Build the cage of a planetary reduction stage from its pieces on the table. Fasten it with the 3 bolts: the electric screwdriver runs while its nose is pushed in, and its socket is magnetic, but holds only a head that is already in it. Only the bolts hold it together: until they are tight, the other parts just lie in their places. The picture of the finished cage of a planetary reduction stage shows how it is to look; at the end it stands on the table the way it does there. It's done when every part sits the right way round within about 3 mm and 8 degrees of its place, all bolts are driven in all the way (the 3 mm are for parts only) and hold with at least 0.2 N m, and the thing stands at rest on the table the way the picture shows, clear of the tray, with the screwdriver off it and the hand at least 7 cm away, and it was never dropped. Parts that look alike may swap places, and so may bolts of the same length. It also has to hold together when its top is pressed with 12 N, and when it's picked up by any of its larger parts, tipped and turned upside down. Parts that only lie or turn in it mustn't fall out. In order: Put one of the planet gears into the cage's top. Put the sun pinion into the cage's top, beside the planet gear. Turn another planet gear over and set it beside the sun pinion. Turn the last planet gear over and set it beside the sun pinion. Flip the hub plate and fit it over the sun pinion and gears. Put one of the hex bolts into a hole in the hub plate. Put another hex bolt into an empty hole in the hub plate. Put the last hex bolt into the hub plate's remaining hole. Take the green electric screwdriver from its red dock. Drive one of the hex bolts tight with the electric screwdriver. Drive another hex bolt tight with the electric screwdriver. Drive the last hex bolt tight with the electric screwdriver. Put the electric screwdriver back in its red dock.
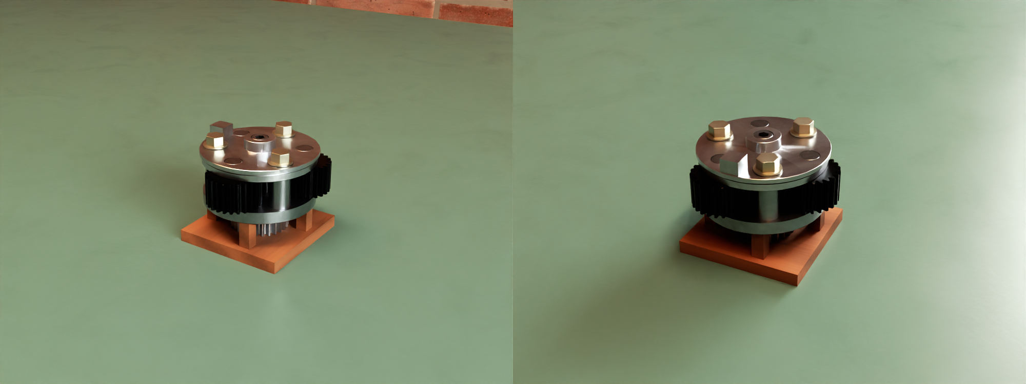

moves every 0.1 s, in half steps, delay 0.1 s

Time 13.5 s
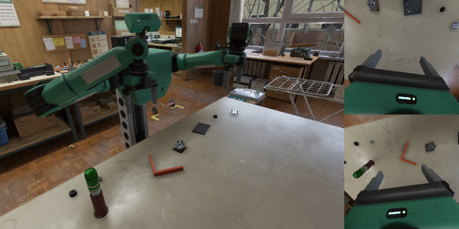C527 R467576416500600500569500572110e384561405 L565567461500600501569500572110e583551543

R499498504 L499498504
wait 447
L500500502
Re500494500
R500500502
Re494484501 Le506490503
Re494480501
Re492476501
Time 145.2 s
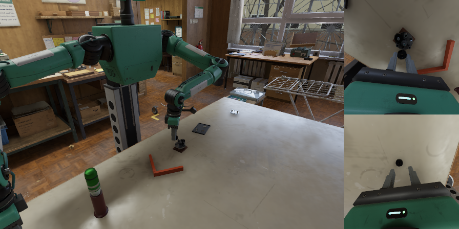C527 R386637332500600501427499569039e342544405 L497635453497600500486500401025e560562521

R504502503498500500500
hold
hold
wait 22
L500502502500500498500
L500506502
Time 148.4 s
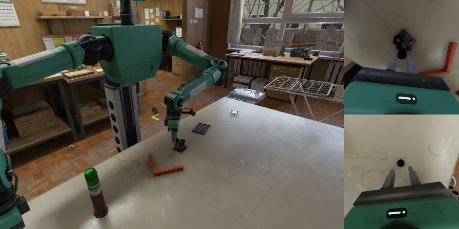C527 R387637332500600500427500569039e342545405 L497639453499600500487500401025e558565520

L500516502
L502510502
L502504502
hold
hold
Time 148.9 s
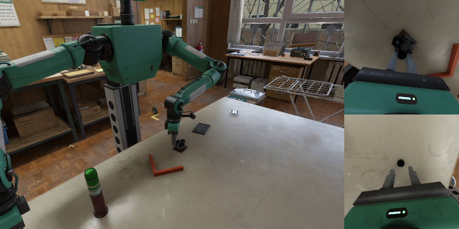C527 R387637332500600500427500569039e342545405 L497643453499600500487500401025e558566521

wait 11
L499498504500500498515
L499498504500500498506
hold
L500494502
L500486502
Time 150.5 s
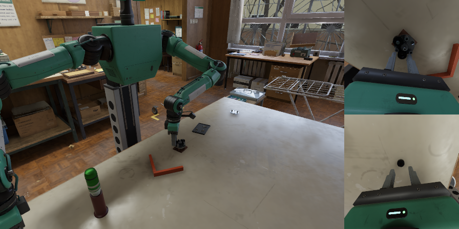C527 R387637332500600500427500569039e342545405 L497643453500600500487500401031e558566520

L501476504
L501468506
L501470504
L500476502
L500484502
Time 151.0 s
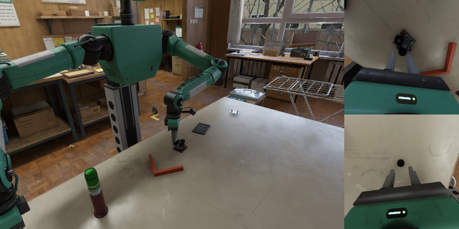C527 R387637332500600500427500569039e342545405 L497637453500600500487500401031e559563520

hold
hold
hold
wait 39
R498500502500502500496
R498506502498504500500
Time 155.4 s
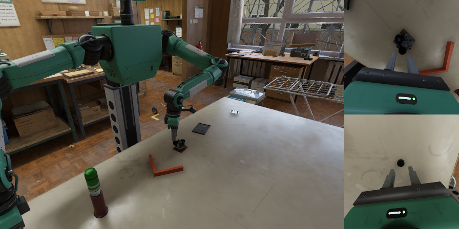C527 R387637332500600500427500569039e342545405 L497635453500600500487500401031e559563520

R498518500498506500500
R498528498500510500500
R499532496500510500500
R500532498500508500500
R498526500
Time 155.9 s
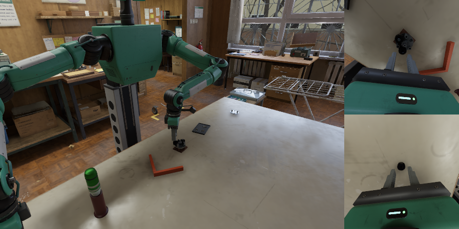C527 R386644331500600500432500574035e345549404 L497635453500600500487500401031e559563520

R500518502498502500500
R499510504
R499506504
R499504504
hold
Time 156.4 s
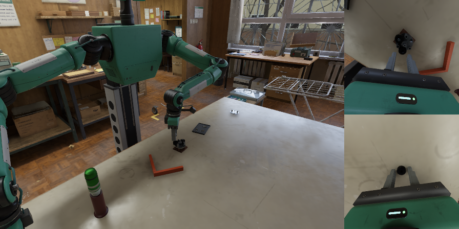C527 R386648331500600499434501575035e346550404 L497635453500600500487500401031e559563520

R500498502
R500496502500500500465
hold
hold
hold
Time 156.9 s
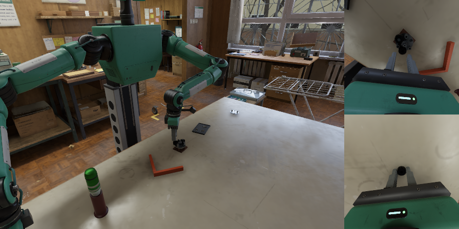C527 R386649331500600499434500575025e346550404 L497635453500600500487500401031e559563520

hold
R500490502
R502480502
R502466502
R502456502
R500460502
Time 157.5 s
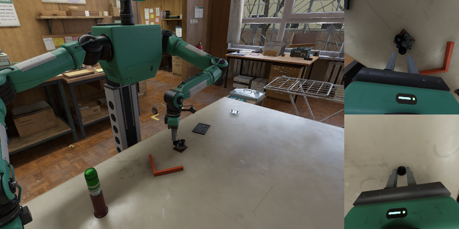C527 R386643331500600499434501575025e344548404 L497635453500600500487500401031e559563520

R499472504
R499486504
hold
hold
hold
hold
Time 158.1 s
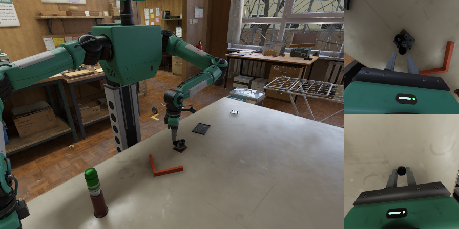C527 R386640331500600499434500575025e343546405 L497635453500600500487500401031e559563520

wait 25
R499492504 L500494502498500502500
R501484506500500498500 L500488502498498502500
R508472517501500494500 L500480500497492506500
R516464532502500486500 L496476497494484511506
R527456554503502476500 L495476495489472523500
R539450574504502468500 L491474493486460530500
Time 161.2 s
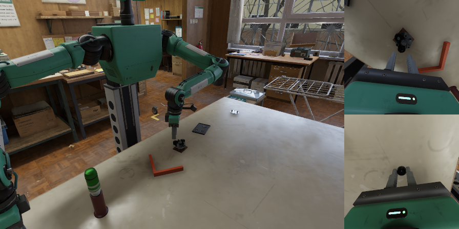C527 R388636334504600500434503575025e340543406 L497632453496600498493498400036e561563522

R545448585505500462500 L493476491483452534500
R547450589507500461500 L493476489481448538500e520534561
R547450589508500459500 L494476487483448540500
R548446591508498459500 L494474487484450542500
R548444593506494458500 L494476487486454543500
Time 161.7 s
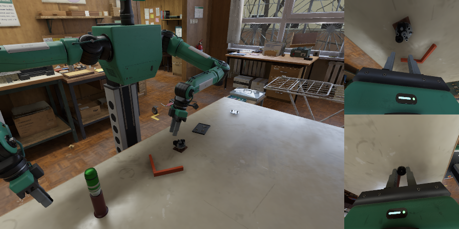C527 R400623357539592505439521576025e326524417 L495625449469591474541488410037e567573541

R550444595505492460500e471464536 L493476489490458543500
R550446592505490462500 L493474491494462548500
R553450590505488462500 L493472489497462554500
R559458585505486464500 L495472489497462556500
R570466578507484465500 L495472489497464556500
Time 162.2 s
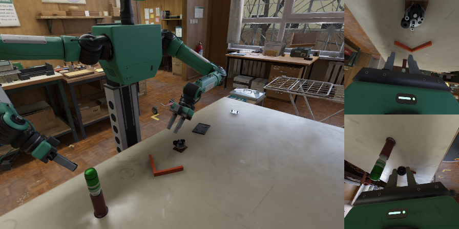C527 R413610380566574514442538572025e320517426 L493619445447571452573509432037e565585556

R583476574508482467500 L495472489499466554500
R592488569510480467500 L495472489501472555500
R594496565510478469500 L497472492504478559500
R591496559510478471500 L497472494506480563500
R589494560512478473500 L497468494506482563500
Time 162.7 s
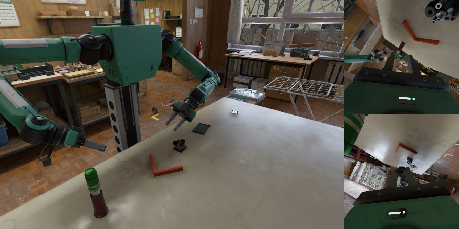C527 R435606398580551532443548566025e325527418 L492612442433541437574548453037e558596566

R590494565516476474500 L497468496505484565500
R592494565518476474500 L495470491506488561500
R594494565520474474500 L493474489505488555500
R590494563521476477500 L490478487503492541500
R585496560523478479500 L486486486502494527500
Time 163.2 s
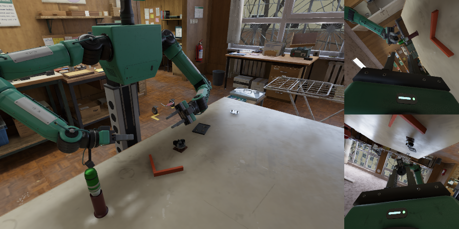C527 R456605413580528553440552562025e337540408 L492605440429509430546581463037e547607570

R583494560523478481500e584566461 L486490486500496514500
R579494559521480481500 L489496490499498506500
R568494551514484486500 L495498495
R549496543509490491500
R530498530
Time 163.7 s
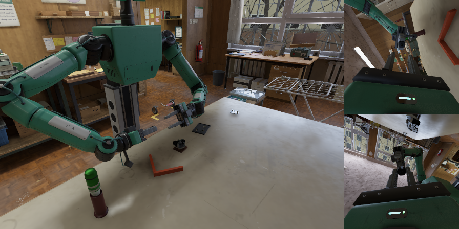C527 R478605428570503571437550559025e360558399 L489603436430500428536587465037e542612567

R518500519 L497498504
hold
R503498504500500500500
hold
hold
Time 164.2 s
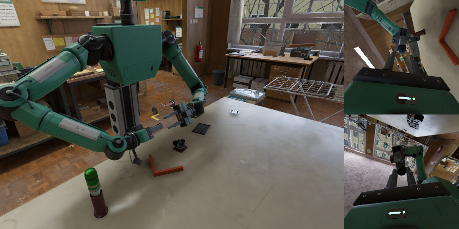C527 R482605432569501572437550559025e362560398 L489603436430501428536586465037e542612567

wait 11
L498498502
L494500499
L489500492
L482500485e494500481
L478500483498498502500
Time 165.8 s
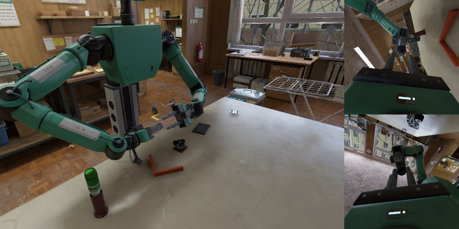C527 R482605431569501572437550560025e362560399 L487604434430500428536586465037e541612565

L480500485
L483498488
R499498504 L487498490
L491498493
L494498497
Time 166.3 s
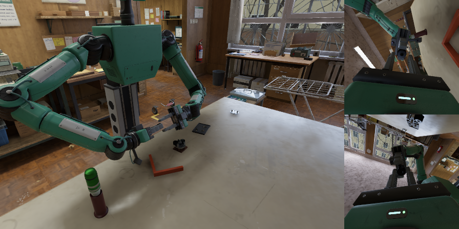C527 R482605432569501572437550560025e362560399 L483604430431499428536586465037e538613562

L496496499
hold
hold
L500500502500500500463
hold
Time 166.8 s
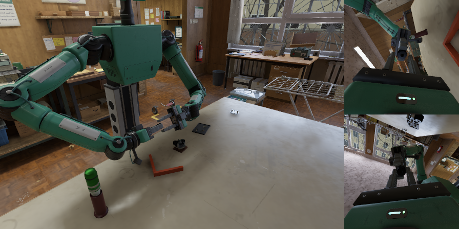C527 R481605432569501572437550560025e362560399 L482604430431499428536586465031e538613561

hold
hold
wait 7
R500498502500500500514
R500498502500500500512
hold
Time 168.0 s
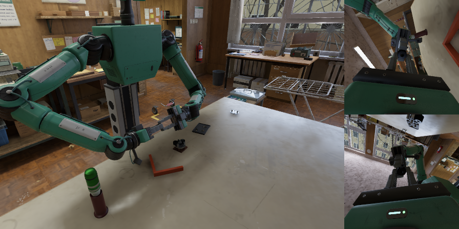C527 R482605431569501572437550560039e362560399 L482604430431499428536587465025e538613561

hold
R498498502
R494498497
R487498488
R479498479
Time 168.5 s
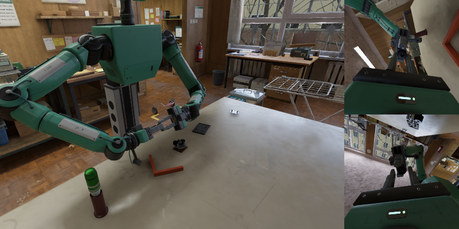C527 R481605431569501572437550560037e361560399 L482604430431499428536586465025e538613561

R473498474
R473498476
R476496481
R482496485
R491498493
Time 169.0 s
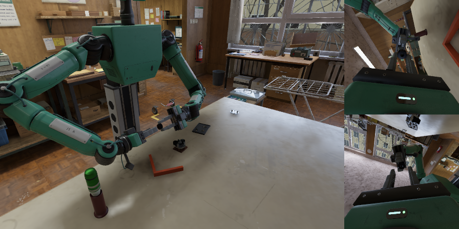C527 R474605424569501572437550560037e357557400 L482604430431499428536586465025e538613561

hold
hold
hold
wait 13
R495496505 L501500504502500498500
R489496509 L503504504507500493500
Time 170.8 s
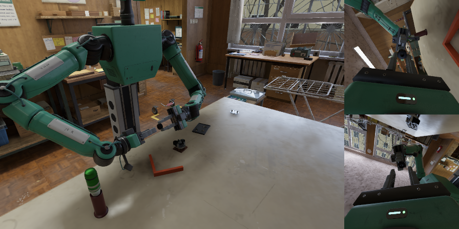C527 R474605423569501572437550560037e357557400 L482604430431500428536587465025e538613561

R474494513 L509510505514500486500e558454488
R457492520 L515518508523500479500
R442488528 L524528513534500470500
R429486533 L530536518545498464500
R426488522 L536540521550498458500
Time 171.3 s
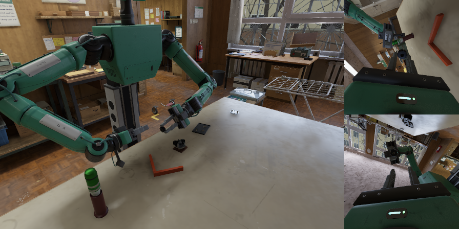C527 R462603429569501572437550560037e347551403 L487611432435532431554583487025e560592555

R435496503 L536540521550498458500
R452504485 L536538521548498460500
R465508475 L538536521546498460500
R477508473 L538534521546496460500
R487506478 L535532523546496458500
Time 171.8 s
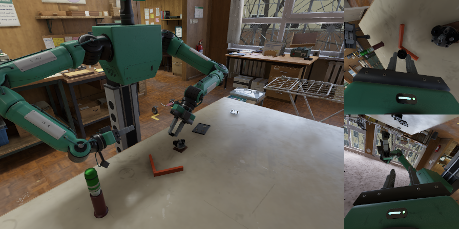C527 R450604425569501572437550560037e341546406 L496621437457578454580556519025e567573542

R493504489 L533530523546496458500
L535528525546496458500
L535528525544496459500
L533530525541498465500
L526530520532498472500
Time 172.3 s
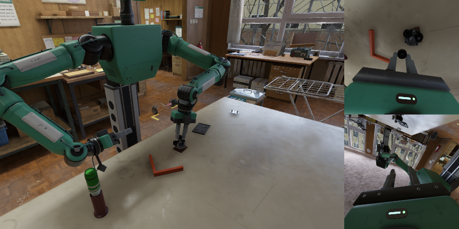C527 R449604423569501572437550560037e341546406 L506629443490599489592513537025e563562525

L516528514523498481500e475488458
L507522509512500489500
L503516506
L499508504
L498502502500500500500
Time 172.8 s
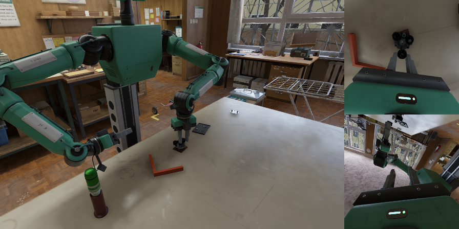C527 R449604423569501572437550560037e341546406 L508635444500600500593500538025e560561520

L498498502
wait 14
R500498502
hold
hold
hold
hold
hold
hold
hold
L500502502
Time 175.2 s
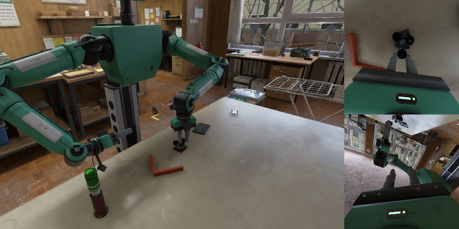C527 R449604423569501572437550560037e341546406 L508635444500600500593500538025e560561520

L500506502
L500514502
L500520502498498500500
L502522502
L502522502
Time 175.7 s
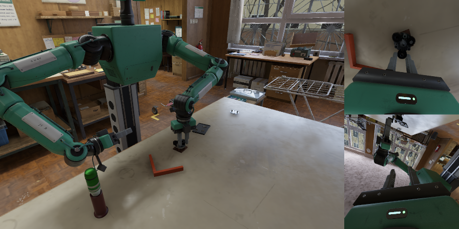C527 R449604423569501572437550560037e341546406 L508639444500600500592500539025e559563520

L500518502
L497514504
L499508504
hold
hold
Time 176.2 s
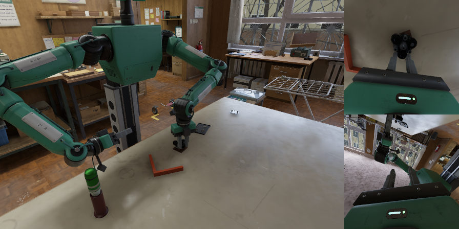C527 R449604423569501572437550560037e341546406 L508643444500600500592500539025e558565520

hold
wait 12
L500500502500500498514
L500500502500500498506
hold
hold
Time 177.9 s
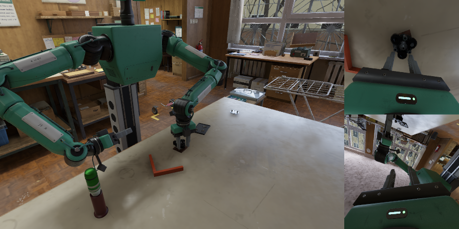C527 R449604423569501572437550560037e341546406 L508643444501600500592499539031e558565520

L499494504
L500488502
L502480502
L502472502
L499468504
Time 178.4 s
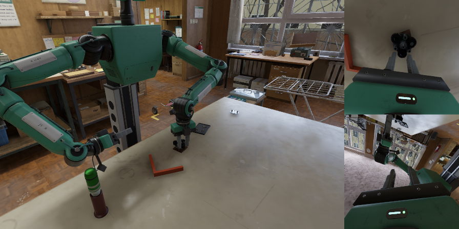C527 R449604423569501572437550560037e341546406 L508640444501600500592499539031e559564520

L497472504
L500480502
hold
L500494502
hold
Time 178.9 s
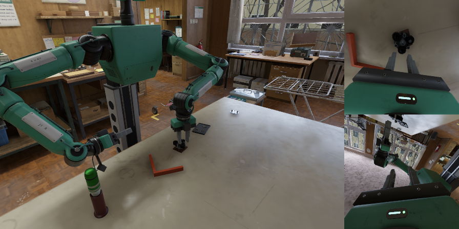C527 R449604423569501572437550560037e341546406 L508635444501600500592499539031e559562520

L500498502
hold
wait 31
L499498504500504502540e500494498
L499498504500508500540
L497498506500518500540
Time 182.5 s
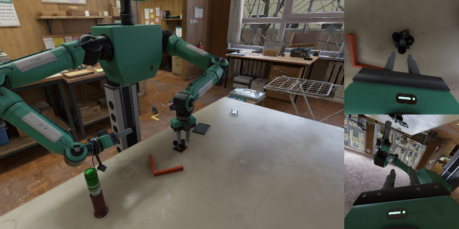C527 R449604423569501572437550560037e341546406 L508635444500600500593500537045e560561520

L493500507500530500522
L493500509500542500500
L490500513500552500500
L490500513500558500500
L492500513500558500500e503486494
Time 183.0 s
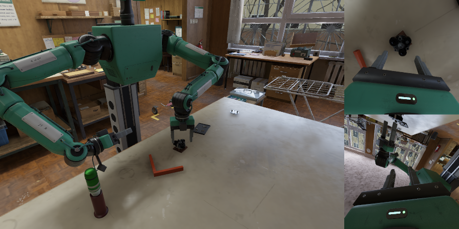C527 R449604423569501572437550560037e341546406 L506636446500600500600500498078e560560519

Re504500497 L490498513500558500500
L490498513500560500500
L490498511500556500500
L492502511500550500500
L493500509500538500500
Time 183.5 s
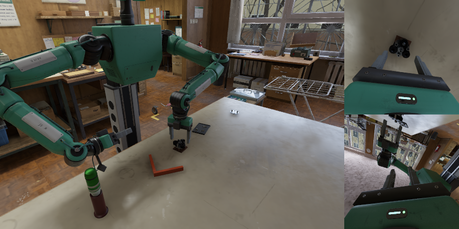C527 R449604423569501572437550560037e341546406 L504636449500600500586500450078e560556519

L495498507500526500500
L497498504500514500500
L499498504500506500500
hold
hold
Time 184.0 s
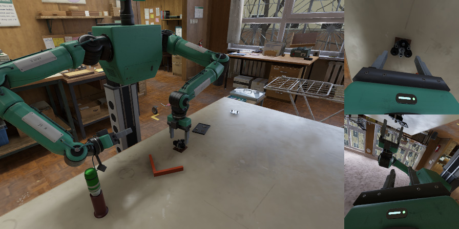C527 R449604423569501572437550560037e341546406 L503636449500600500579500439078e561556518

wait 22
L500500502
L500502502
L500506502
L500514502
L499520504
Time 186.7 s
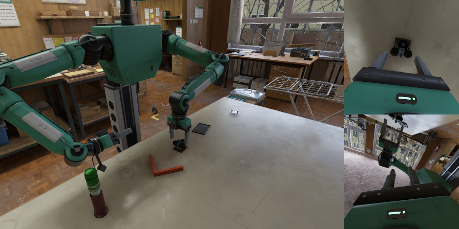C527 R449604423569501572437550560037e341546406 L503637449500600500579500439078e560557518

L497520504
L500518502
L500514500
L500510500
hold
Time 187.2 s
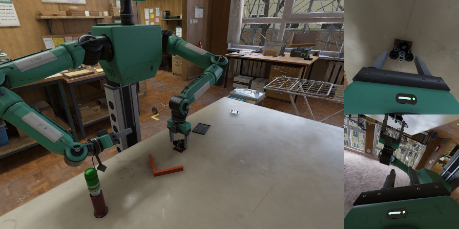C527 R449604423569501572437550560037e341546406 L503642449500600500579500439078e559559518

hold
L499498504498500500489
hold
hold
hold
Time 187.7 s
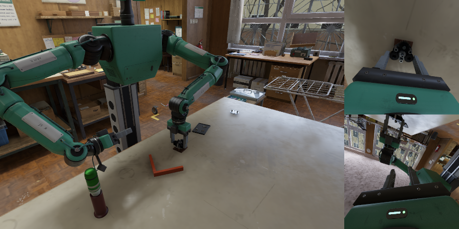C527 R449604423569501572437550560037e341546406 L503643449500600499579499439067e559560518

L500498502500500500495
hold
L502498502500500500512
hold
hold
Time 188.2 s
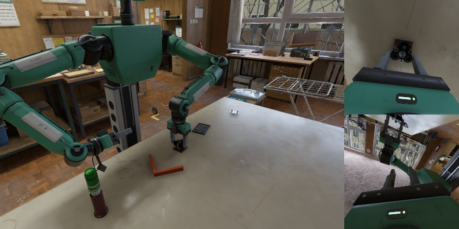C527 R449604423569501572437550560037e341546406 L503643449500600500579500439063e559560518

hold
L500496502
L498492502
L498484502
L498476502e503484496
L499472504
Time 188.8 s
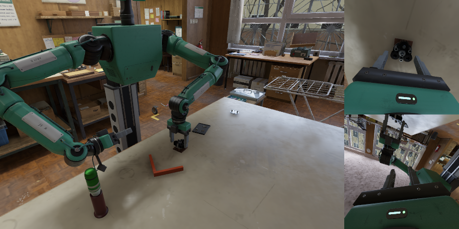C527 R449604423569501572437550560037e341546406 L503641449500600500579500439074e560558518

L499474504
L502480502
hold
L500496502
hold
